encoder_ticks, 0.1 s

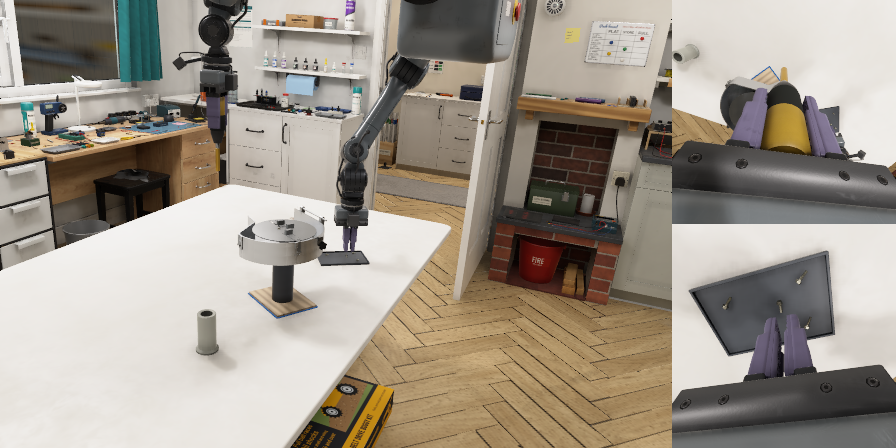R joints 44 41 -111 74 -31 -20 -3, 314 -305 45, 0 0 -100, -84 -54 0, 9. L joints 97 4 -113 70 -71 14 -9, 549 24 428, 0 0 -100, 25 -97 0, 36. Torso joints 687. Base. Camera -238 1133 652, 36 -87 -33, -91 -40 6
2552,2512,790,2894,1691,1825,2012,9,3148,2094,759,2842,1240,2211,1949,36,687,0,0,2048

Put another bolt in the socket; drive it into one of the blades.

2548,2506,790,2880,1696,1830,2008,10,3147,2096,759,2842,1241,2210,1948,27,687,0,0,2048
